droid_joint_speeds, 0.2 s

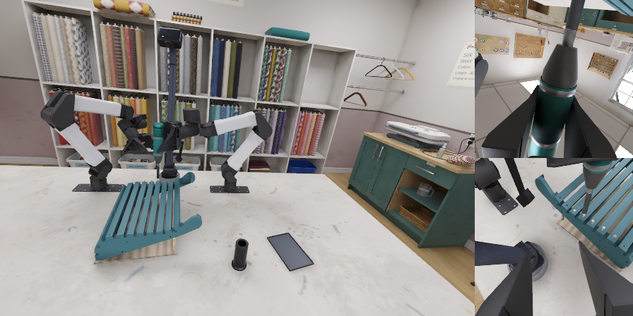R joints 139 -28 131 74 142 -101, 40 -72 196, 49 62 -62, 83 -56 10, 62. L joints 90 -34 142 -14 131 5, 170 -25 243, 66 -75 -6, 75 66 -3, 37. Camera 990 135 556, -91 18 -37, 15 98 11

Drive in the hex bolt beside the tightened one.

[0.00, 0.00, 0.00, 0.00, 0.00, 0.00, 0.17, 0.00, 0.05, 0.00, 0.00, 0.00, -0.02, 0.64]
